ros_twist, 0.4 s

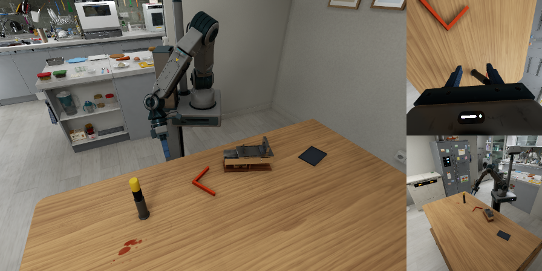R -70 -478 217, 23 -48 -85, 28 -80 53, 58. Base. Camera 133 -1153 811, -5 81 -59, 100 5 -2

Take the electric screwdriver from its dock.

twist: {linear: {x: -0.037, y: -0.060, z: 0.017}, angular: {x: -0.63, y: 0.02, z: -1.09}}
gripper: {position: 0.058}
cmd_vel: {linear: {x: 0.000, y: 0.000}, angular: {z: 0.000}}
